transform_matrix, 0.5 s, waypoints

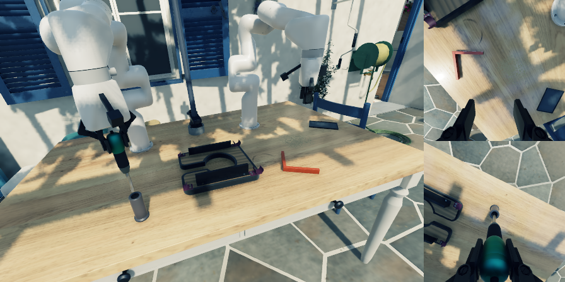R 572 -315 281, 1 1 -100, 41 -91 -1, 36. L 429 399 260, -1 0 -100, -87 50 1, 60. Camera 1072 -184 487, -86 22 -46, 29 95 -8
right matrix: 0.910 0.415 0.007 0.572 0.415 -0.910 0.009 -0.315 0.010 -0.006 -1.000 0.281; gripper: 0.036
left matrix: -0.499 -0.867 -0.006 0.429 -0.867 0.499 0.001 0.399 0.002 0.005 -1.000 0.260; gripper: 0.060

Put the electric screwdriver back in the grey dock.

right matrix: 0.910 0.415 0.007 0.572 0.415 -0.910 0.009 -0.315 0.010 -0.005 -1.000 0.234; gripper: 0.000
left matrix: -0.499 -0.867 -0.005 0.429 -0.867 0.499 0.001 0.399 0.002 0.005 -1.000 0.260
